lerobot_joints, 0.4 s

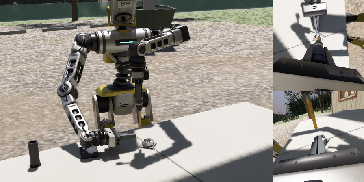R joints 39 26 -60 43 -31 75 -120, 474 -87 820, 1 100 -8, 100 -1 0, 2. L joints 100 0 -102 69 -76 83 -43, 473 -50 1004, 0 0 -100, -94 34 0, 33. Torso joints 442. Base. Camera 1839 -477 1435, -92 28 -27, 30 95 -3
{"right_j1.pos": 39.2, "right_j2.pos": 26.2, "right_j3.pos": -60.2, "right_j4.pos": 43.3, "right_j5.pos": -30.7, "right_j6.pos": 75.4, "right_j7.pos": -119.6, "right_grip.pos": 2, "left_j1.pos": 100.5, "left_j2.pos": 0.4, "left_j3.pos": -102.2, "left_j4.pos": 69.3, "left_j5.pos": -75.7, "left_j6.pos": 82.7, "left_j7.pos": -43.0, "left_grip.pos": 30, "t1.pos": 441.8, "forward.pos": 0.0, "left.pos": 0.0, "turn_left.pos": 0.0}

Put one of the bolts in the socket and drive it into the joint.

{"right_j1.pos": 39.1, "right_j2.pos": 24.4, "right_j3.pos": -60.4, "right_j4.pos": 43.3, "right_j5.pos": -31.3, "right_j6.pos": 73.8, "right_j7.pos": -119.6, "right_grip.pos": 0, "left_j1.pos": 100.6, "left_j2.pos": 0.4, "left_j3.pos": -102.1, "left_j4.pos": 69.4, "left_j5.pos": -75.7, "left_j6.pos": 82.7, "left_j7.pos": -43.0, "left_grip.pos": 0, "t1.pos": 441.9, "forward.pos": 0.0, "left.pos": 0.0, "turn_left.pos": 0.0}
